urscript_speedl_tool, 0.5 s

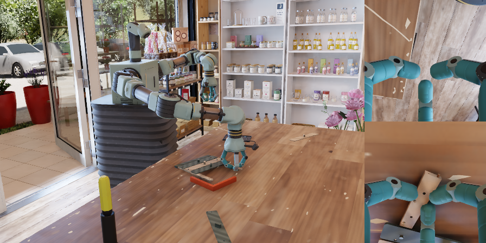R 207 589 1416, 0 100 0, -85 0 -52, 13, tips 0 -17 131, 10 8 129, -10 10 130. L 154 419 2096, 0 100 0, -98 0 -22, 15, tips 0 15 132, 13 -8 133, -14 -8 133. Base. Camera 592, -1 25 97, 100 3 0

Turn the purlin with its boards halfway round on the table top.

speedl(in_tool([0.033, 0.019, -0.003, 0.00, 0.01, 0.71]), a=5) # right
rq_move(255) # right
set_thumb([0.000, 0.000, 0.000]) # right
set_index([0.002, 0.001, 0.002]) # right
set_middle([-0.001, -0.002, 0.001]) # right
speedl(in_tool([0.000, 0.000, 0.000, 0.00, 0.00, 0.00]), a=5) # left
rq_move(228) # left
set_thumb([0.000, 0.000, 0.000]) # left
set_index([0.000, 0.000, 0.000]) # left
set_middle([0.000, 0.000, 0.000]) # left
set_base([0.000, 0.000, 0.000])
